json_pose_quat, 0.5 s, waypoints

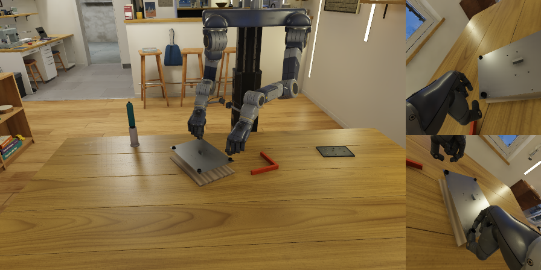R 373 -307 69, 4 -1 -100, 95 -31 4, 3, tips 18 33 107, 19 58 108, 7 43 69, -10 41 61, -21 40 55. L 573 -171 95, -1 -1 -100, -78 63 0, 14, tips 18 -26 106, 17 -68 108, 7 -44 74, -10 -40 66, -21 -39 59. Base. Camera 1568 -333 677, -90 3 -44, 4 100 -2
{"right": {"position": [0.373, -0.307, 0.069], "rotation": [0.018, 0.808, 0.589, 0.013], "gripper": 0.003, "thumb": [0.018, 0.033, 0.107], "index": [0.019, 0.058, 0.108], "middle": [0.007, 0.043, 0.069], "ring": [-0.010, 0.041, 0.061], "little": [-0.021, 0.040, 0.055]}, "left": {"position": [0.573, -0.171, 0.095], "rotation": [0.007, 0.431, -0.902, 0.002], "gripper": 0.014, "thumb": [0.018, -0.026, 0.106], "index": [0.017, -0.068, 0.108], "middle": [0.007, -0.044, 0.074], "ring": [-0.010, -0.040, 0.066], "little": [-0.021, -0.039, 0.059]}, "base": [0.000, 0.000, 0.000]}

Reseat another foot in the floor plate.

{"right": {"position": [0.369, -0.305, 0.068], "rotation": [0.015, 0.808, 0.589, 0.015], "gripper": 0.000, "thumb": [0.018, 0.035, 0.106], "index": [0.019, 0.055, 0.107], "ring": [-0.010, 0.041, 0.062], "little": [-0.021, 0.039, 0.055]}, "left": {"gripper": 0.015, "ring": [-0.010, -0.040, 0.065]}}
